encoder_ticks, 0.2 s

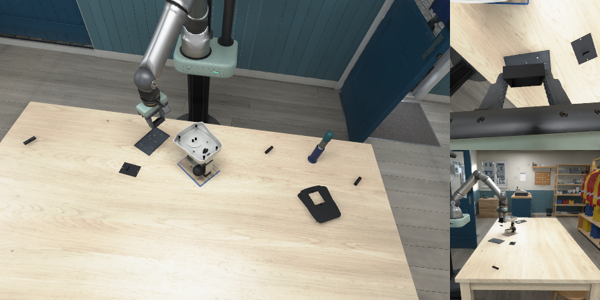R joints -10 38 -28 100 21 52 98, 548 -90 982, -7 2 -100, 82 -57 -7, 49. Torso joints 588. Base. Camera 1219 159 1788, -57 4 -82, -7 99 9
1932,2478,1733,3180,2291,2643,3161,49,588,0,0,2048

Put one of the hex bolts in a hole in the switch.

1826,2496,1677,3106,2209,2754,3301,40,588,0,0,2048
